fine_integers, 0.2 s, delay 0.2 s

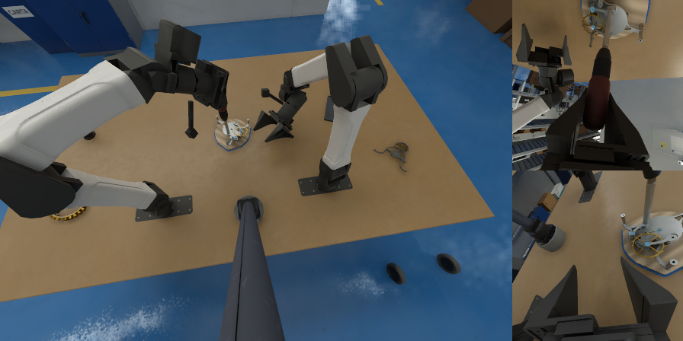R 261 -85 91, -47 69 -56, 88 41 -23, 75. L 317 40 210, 53 -52 -67, 70 72 -1, 34. Camera -103 -9 621, 38 -6 -92, -15 -99 0
26135,-8461,9082,-12857,-17712,-3939,7480,31660,4030,20985,8721,21629,-3989,3446

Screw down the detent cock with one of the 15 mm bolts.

26132,-8466,9080,-12866,-17701,-3953,7480,31585,4119,21265,8710,21585,-4016,2446
